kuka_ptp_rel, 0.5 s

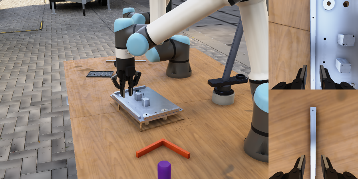R joints -77 1 137 138 90 -58, 273 -749 816, 0 -1 -100, 32 95 -1, 32. L joints 30 16 106 122 90 -47, 467 32 886, 0 1 -100, -97 -22 -1, 26. Camera 708 1236 1393, -21 -90 -38, -97 24 -4

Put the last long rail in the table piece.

R: PTP_REL {A1 0.00, A2 3.97, A3 1.50, A4 5.48, A5 0.00, A6 0.00}
